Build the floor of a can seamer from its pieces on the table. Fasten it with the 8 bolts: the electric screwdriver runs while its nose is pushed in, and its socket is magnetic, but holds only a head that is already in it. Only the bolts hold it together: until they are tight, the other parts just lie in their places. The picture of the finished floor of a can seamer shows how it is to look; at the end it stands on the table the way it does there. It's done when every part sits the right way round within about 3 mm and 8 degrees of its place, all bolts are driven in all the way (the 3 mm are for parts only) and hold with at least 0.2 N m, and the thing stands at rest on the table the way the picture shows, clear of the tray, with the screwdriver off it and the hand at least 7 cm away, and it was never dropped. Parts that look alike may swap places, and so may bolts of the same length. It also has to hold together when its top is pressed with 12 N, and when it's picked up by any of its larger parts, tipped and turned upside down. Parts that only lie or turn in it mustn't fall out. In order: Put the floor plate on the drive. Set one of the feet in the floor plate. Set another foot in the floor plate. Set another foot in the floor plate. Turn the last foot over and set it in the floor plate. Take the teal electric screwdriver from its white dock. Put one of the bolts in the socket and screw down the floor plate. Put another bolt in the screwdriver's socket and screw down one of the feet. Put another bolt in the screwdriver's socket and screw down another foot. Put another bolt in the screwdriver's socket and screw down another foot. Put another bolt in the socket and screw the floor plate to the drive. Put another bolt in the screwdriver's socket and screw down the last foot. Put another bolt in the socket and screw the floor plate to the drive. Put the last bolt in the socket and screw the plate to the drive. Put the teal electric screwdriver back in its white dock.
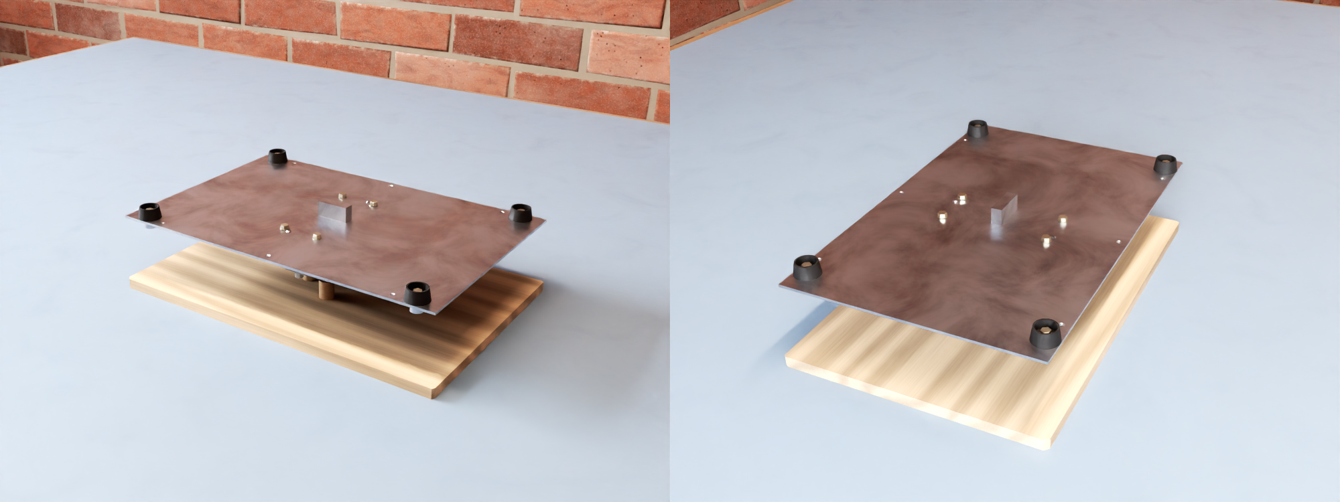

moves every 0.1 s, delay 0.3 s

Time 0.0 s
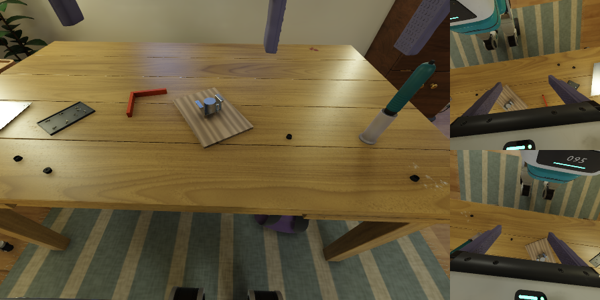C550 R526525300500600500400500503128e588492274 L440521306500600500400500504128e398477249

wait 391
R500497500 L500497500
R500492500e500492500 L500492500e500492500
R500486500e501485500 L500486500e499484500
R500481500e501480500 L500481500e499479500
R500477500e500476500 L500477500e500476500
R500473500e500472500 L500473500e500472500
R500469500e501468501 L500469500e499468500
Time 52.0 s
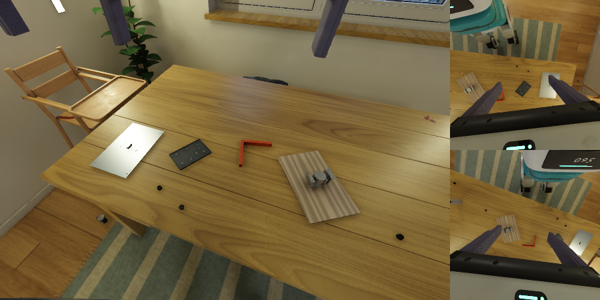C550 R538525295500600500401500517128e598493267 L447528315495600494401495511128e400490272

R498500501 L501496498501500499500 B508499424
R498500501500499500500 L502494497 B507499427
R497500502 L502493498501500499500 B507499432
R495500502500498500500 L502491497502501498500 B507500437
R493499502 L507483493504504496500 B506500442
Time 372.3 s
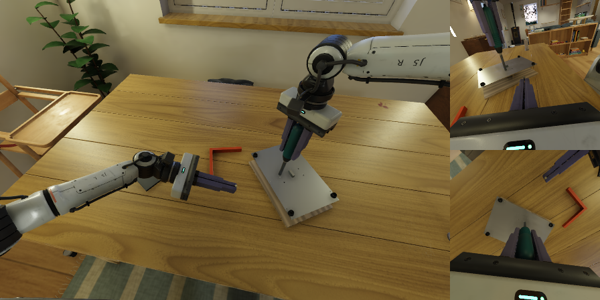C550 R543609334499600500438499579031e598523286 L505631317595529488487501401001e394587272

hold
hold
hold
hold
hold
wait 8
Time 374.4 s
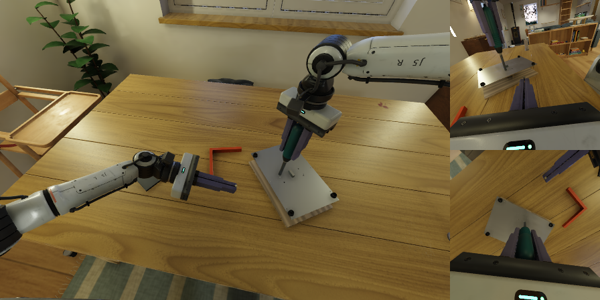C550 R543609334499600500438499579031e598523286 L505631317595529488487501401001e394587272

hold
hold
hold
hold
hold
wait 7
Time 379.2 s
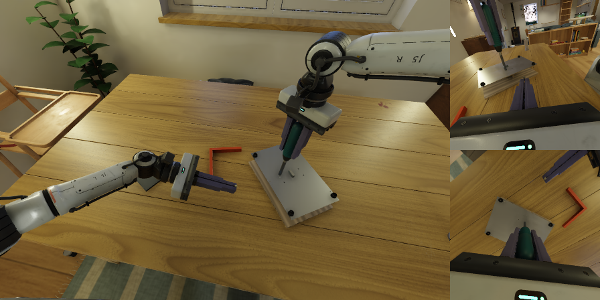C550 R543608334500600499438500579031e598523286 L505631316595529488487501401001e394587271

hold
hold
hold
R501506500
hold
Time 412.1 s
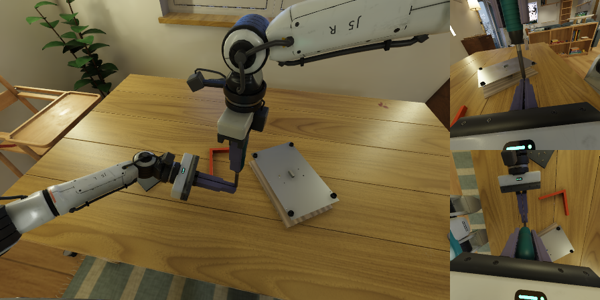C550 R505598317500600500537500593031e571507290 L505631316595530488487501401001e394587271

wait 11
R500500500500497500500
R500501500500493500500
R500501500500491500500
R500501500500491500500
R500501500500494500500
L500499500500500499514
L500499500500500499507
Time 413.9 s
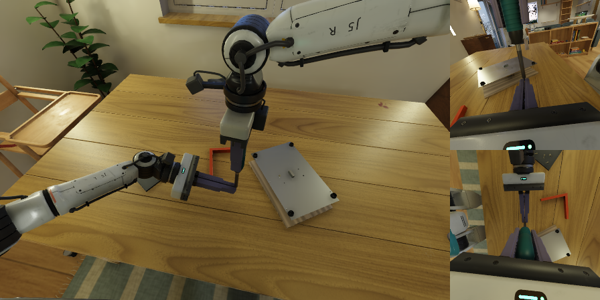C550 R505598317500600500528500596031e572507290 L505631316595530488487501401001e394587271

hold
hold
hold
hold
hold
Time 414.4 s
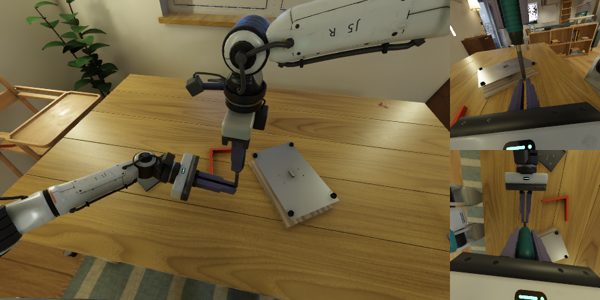C550 R505598317500600500524500597031e572508291 L505631316595530488487501401007e394587271

R500497500
R500494500
R500488500
R499482500500499500500
R492478498500495500500
R482476496500490500500
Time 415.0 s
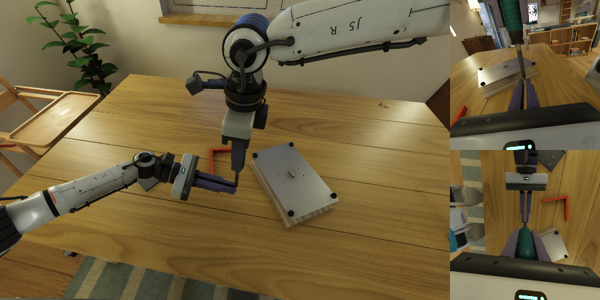C550 R505597317500600500524500597031e572508290 L505631316595529488487501401007e394587271

R475476494500485499500e480491498
R472476493501482500500
R472476493501482500500
R473477493500483500500
R478482493499485500500
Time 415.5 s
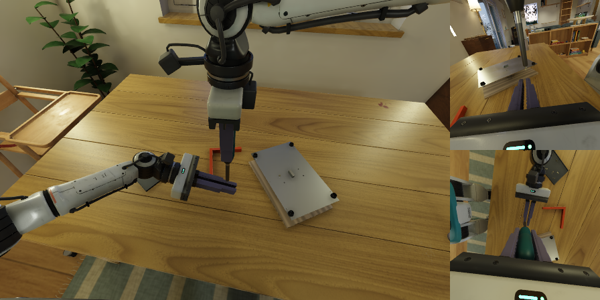C550 R495583315500600500503500600031e565503289 L505631316595529488487501401007e394587271

R484487494500489501500
R491492497500494501500
R497496499
hold
hold
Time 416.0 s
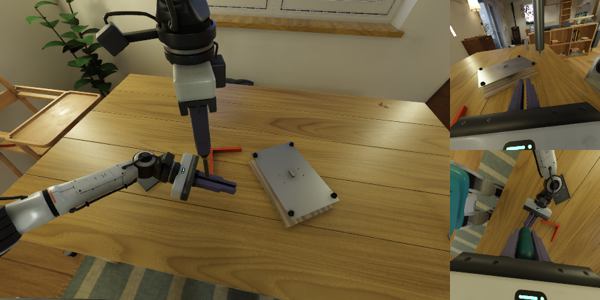C550 R485575312500600500479500598031e556502289 L505631316595529488487501401007e394587271

hold
hold
hold
hold
hold
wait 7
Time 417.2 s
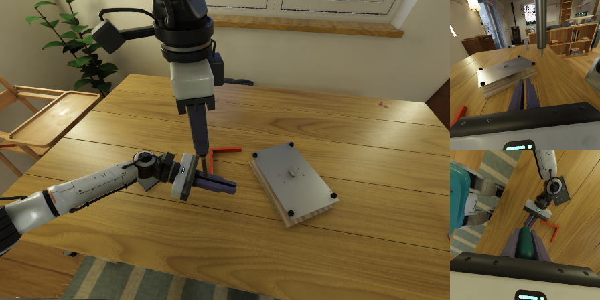C550 R485575312499600500479500598031e556502289 L505631316595529488487501401007e394587271

hold
hold
hold
hold
hold
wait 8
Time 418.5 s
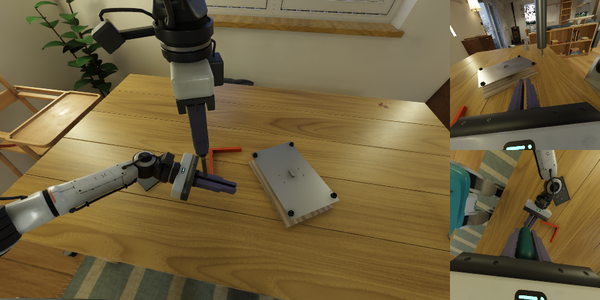C550 R485575312499600500479500598031e556502289 L505631316595529488487501401007e394587271

hold
hold
hold
hold
hold
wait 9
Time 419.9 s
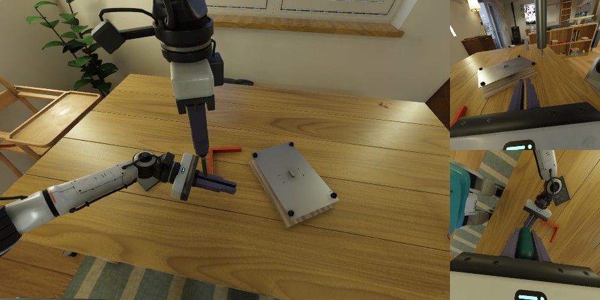C550 R485575312499600500479500598031e556502289 L505631316595529488487501401007e394587271

hold
hold
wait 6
R501500501 L500500500500500501500
R505502506500498500500 L498501502500498503500
R511504513500496500500 L494502505500495506500
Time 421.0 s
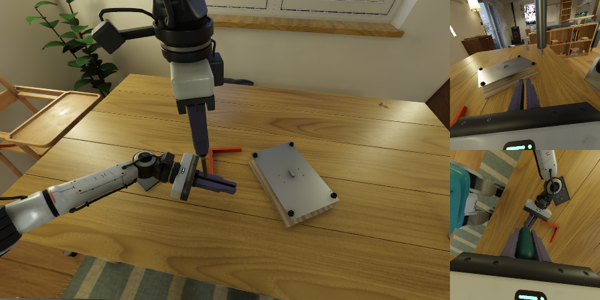C550 R485575312499600500479500598031e556502289 L505631316595529488487501401007e394587271

R520508521500493500500 L490503507500491510500
R526510527500491500500 L487502510501489513500
R529512530500490500500 L485503510500488514500
R529512531501490500500e516511504 L484504509499487514500
R529512532501490500500 L483504509499487514500
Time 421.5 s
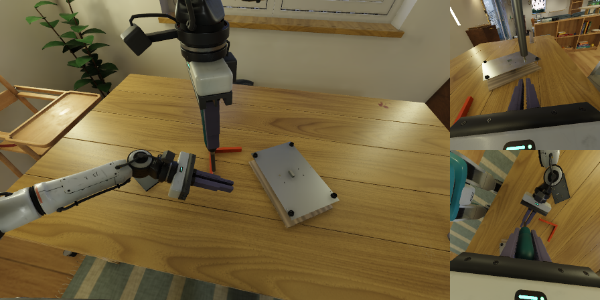C550 R493578320499600500469500595031e562506291 L501632320590543499499501400007e387580271

R529512532500490499500 L483502509498488514500
R530513533500490499500 L484502509496488514500
R530514532501490500500 L483502509496487514500
R530515532501490500500 L483502509496487513500
R530515531501491500500 L482503509495487513500
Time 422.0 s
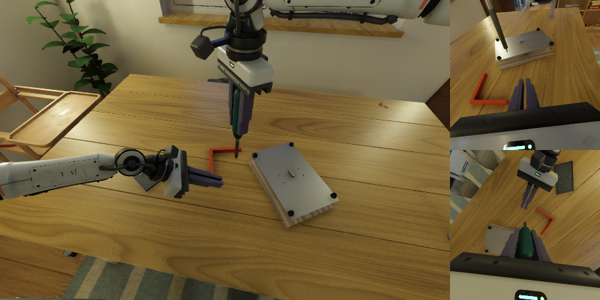C550 R507585336500600499453500588031e568512293 L493634324576563516520501402007e382566276

R526516527500493500500 L482503509494487514500
R522516522500495500500 L482502508494486514500
R516514516501497499500 L483501507493487513500e510490512
R510511510 L483501507493487512500
R505506505 L482501507492487512500
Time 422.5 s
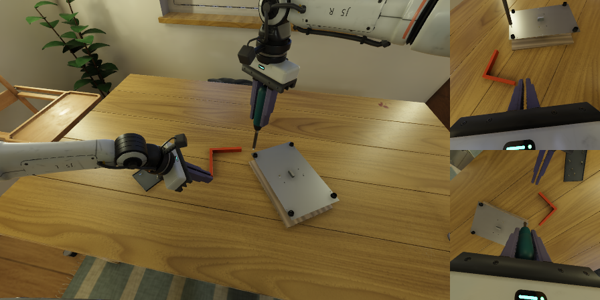C550 R523595353499600499439500579031e572523296 L482635329549583526545501411007e384556281

L482501506491487511500
R500499500 L483501505491487511500
L483501505491487510500
L483501505491486509500
L483501504491485508500
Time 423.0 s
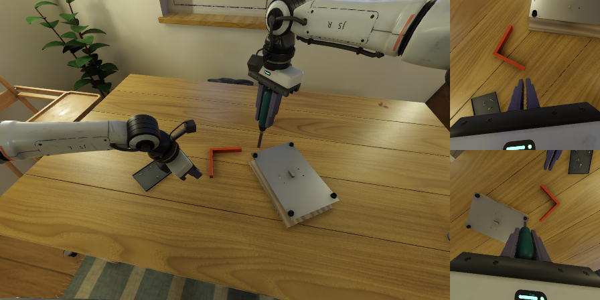C550 R526599356500600500438500579031e572525296 L474635333527594522564500423007e389552287

L485500503491485507500
L486500504492484506500
L486500505492483506500
L486499504493483505500
L487499504494483503500
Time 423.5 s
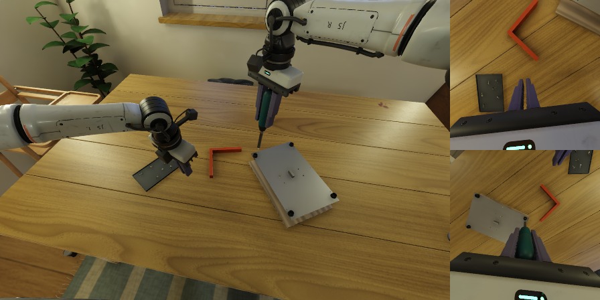C550 R526599356500600500438500579031e572525296 L465636335507599510583500444007e396550292

L488499504494483502500
L489500503494482502500
L490501504495482501500
L490501504496482501500e501498501
Re499498500 L490500504497481501500
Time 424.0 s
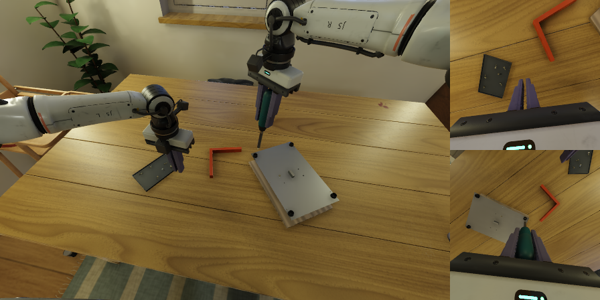C550 R526599356500600500438500579031e572525296 L458635338499600498596500473007e400550294

L491499504498481500500
L492499504499481500500
L492500504500481500500
L492499504500481500500
L492500504500482500500
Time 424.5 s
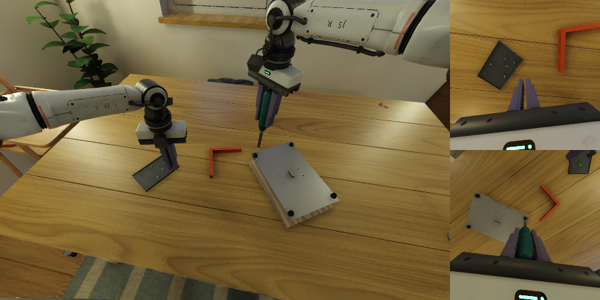C550 R526598356500600500438500579031e572524296 L453636340501600492600500509007e401549295

L493501504500482500500
L493502504500481500500
L493502504500481500500
L493502504500481500500
L493503504500482500500
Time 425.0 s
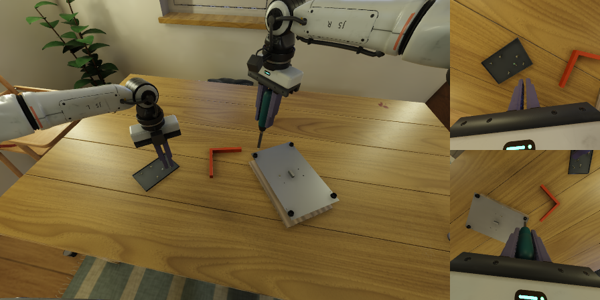C550 R526599356500600500438500579031e572525296 L448636342504600492588500547007e398550293

L493507504500482500500
L493512504500482500500
L495517503500488500500
L497519502501494500500
L499513500
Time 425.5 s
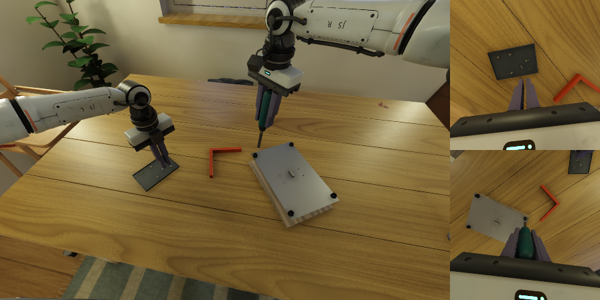C550 R526599356500600500438500579031e572525296 L444639345506600494567500574007e396552291

L499505500500499500500
hold
hold
hold
hold
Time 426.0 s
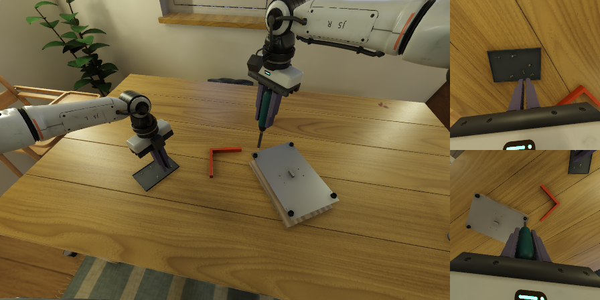C550 R526599356500600500438500579031e572525296 L444645345507600494562500578007e396555291

hold
hold
hold
hold
hold
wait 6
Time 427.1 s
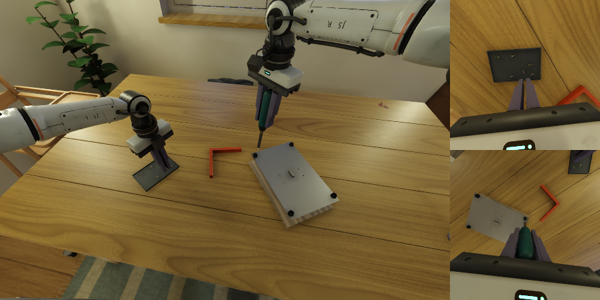C550 R526599356500600500438500579031e572525296 L444645345507600495562500578007e396555291

hold
hold
hold
hold
hold
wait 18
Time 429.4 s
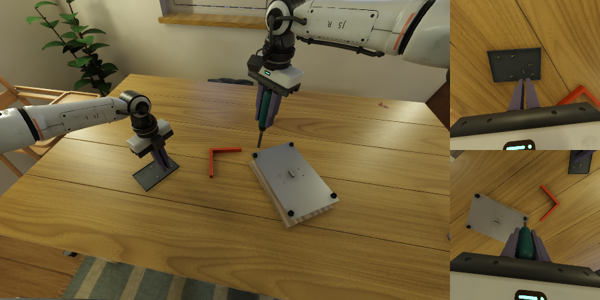C550 R526599356500600500438500579031e572525296 L444645345507600495562500578007e396555291

hold
hold
hold
hold
hold
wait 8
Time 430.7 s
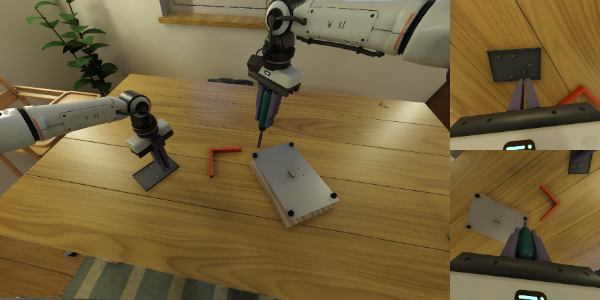C550 R526599356500600500438500579031e572525296 L444645345507600495562500578007e396555291

hold
hold
hold
hold
hold
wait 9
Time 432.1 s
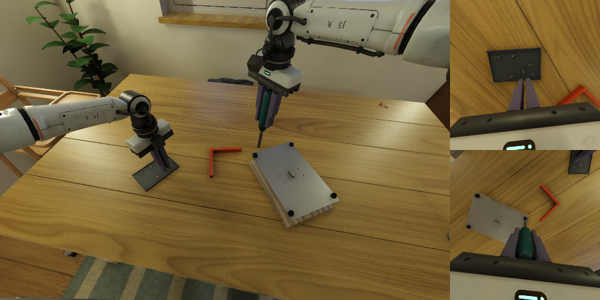C550 R526599356500600500438500579031e572525296 L444645345507600495562500578007e396555291

hold
hold
hold
hold
hold
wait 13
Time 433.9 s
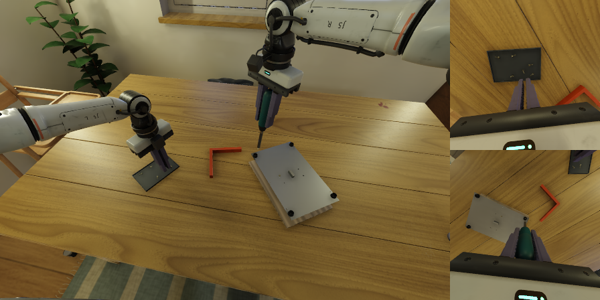C550 R526599356500600500438500579031e572525296 L444645345507600495562500578007e396555291

hold
hold
hold
hold
hold
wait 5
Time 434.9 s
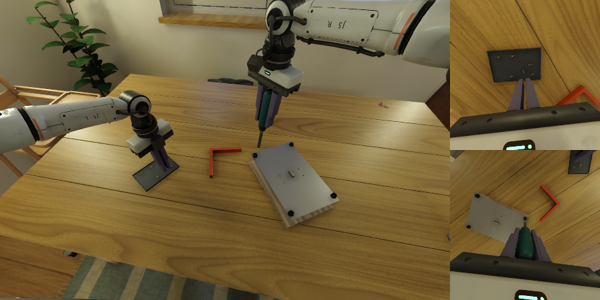C550 R526599356500600500438500579031e572525296 L444645345507600495562500578007e396555291

hold
hold
hold
hold
hold
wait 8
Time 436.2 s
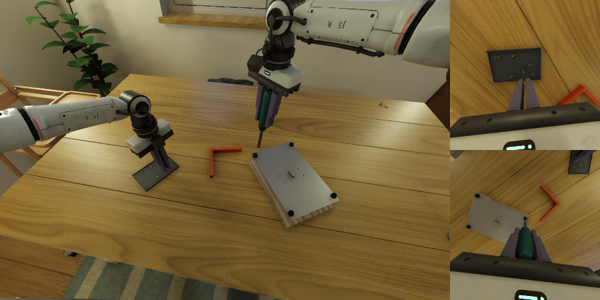C550 R526599356500600500438500579031e572525296 L444645345507600495562500578007e396555291

hold
R497505498 L497506502501504501500
R495513496 L494513504501508501500
R495514496 L494516503501507501500
R496509497 L496513502501505501500
R498505499500500501500 L498509501
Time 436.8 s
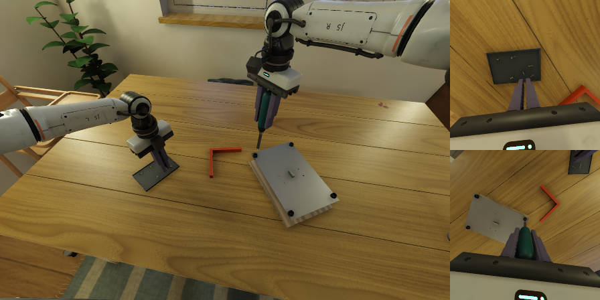C550 R525600356500600500439500579031e572525296 L443647346506600495565500576007e397555291

R499504500 L499508501500501500493
R500503500
R500502500 L500502500
R500502499
hold
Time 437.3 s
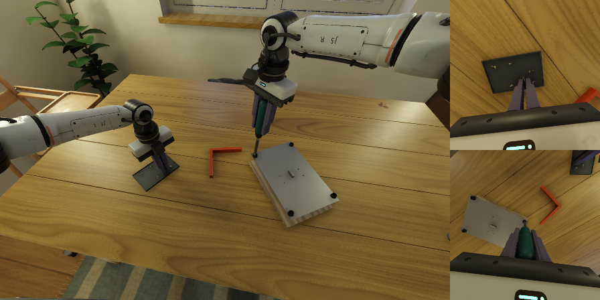C550 R524605355499600500438499579031e572527297 L441652347505600495570500571007e399558292

R499502499
hold
R499503500
hold
hold
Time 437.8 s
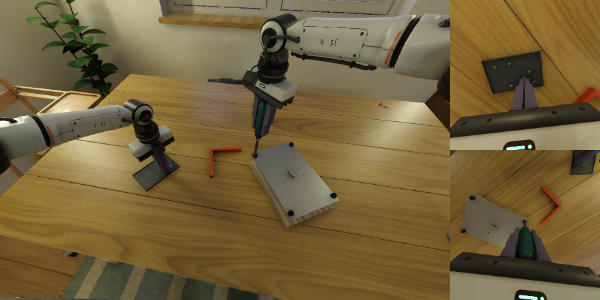C550 R524606355499600501439499579031e572528297 L441652347505600496570500571001e399558292

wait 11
R500502499
R500499499
R500496500
R500497500
R500500500
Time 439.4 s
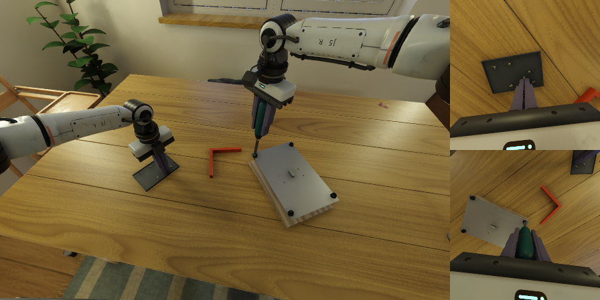C550 R524606355499600501438499579031e572528297 L441652347505600496570500571001e399558292

R500502500
R500502500
R500503500
R500504500
hold
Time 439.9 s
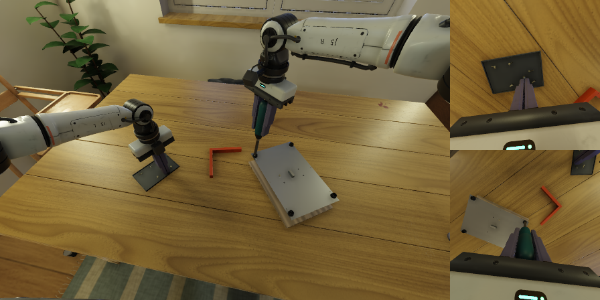C550 R524606355499600500438499579031e572528297 L441652347505600495570500571001e399558292

R500504500
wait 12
R500502500
R500498500
R501493501
R502487502
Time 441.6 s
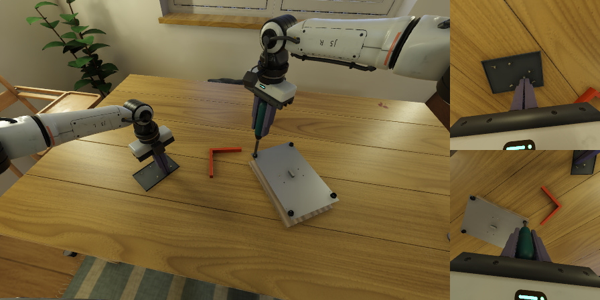C550 R524606355499600500438499579031e572528297 L441652347505600496570500571001e399558292

R502483502
R502483502
R503486503
R502492502
hold
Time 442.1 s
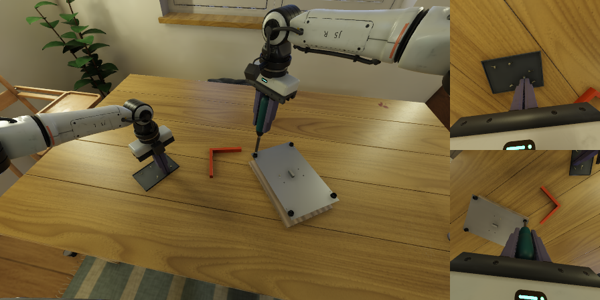C550 R525602355499600500438499579031e573526296 L441652347505600495570500571001e399558292

hold
hold
hold
hold
hold
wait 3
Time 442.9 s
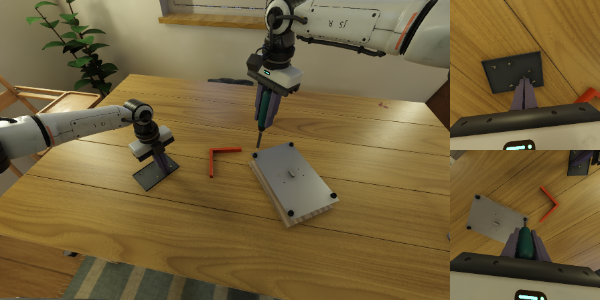C550 R526598356499600500438499579031e572525296 L441652347505600495570500571001e399558292

hold
hold
hold
hold
hold
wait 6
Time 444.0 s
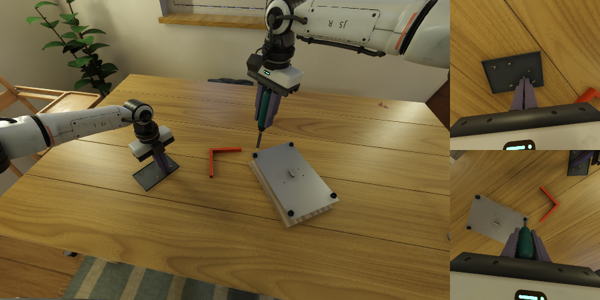C550 R526598356499600500438499579031e572525296 L441652347505600495570500571001e399558292

hold
hold
hold
hold
hold
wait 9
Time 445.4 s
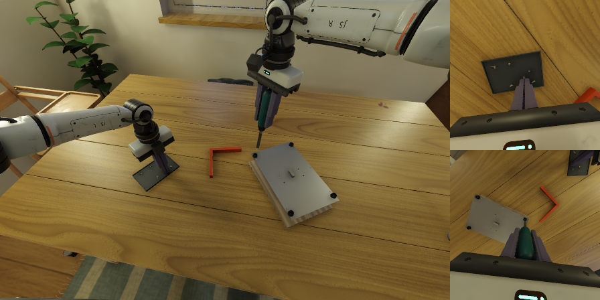C550 R526598356499600500438499579031e572525296 L441652347505600495570500571001e399558292

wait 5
R499501500
R498508498
R496514497
R496514497
R497510498
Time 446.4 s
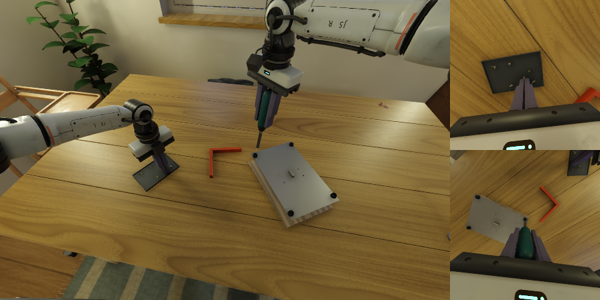C550 R525599356499600500438499579031e572525296 L441652347505600496570500571001e399558292

R499506499
R500503500
R501503501
R501503501
R500503500
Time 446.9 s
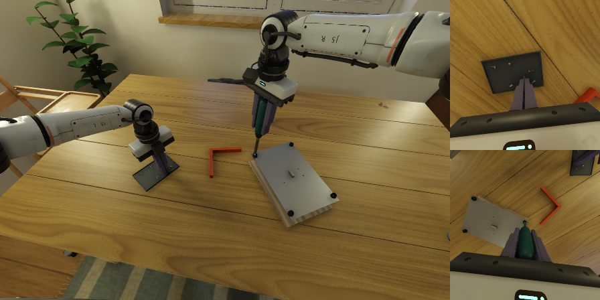C550 R524604354499600500438499579031e572527297 L441652347505600495570500571001e399558292

R499502500
R499503500
R500504501
R500504501
hold
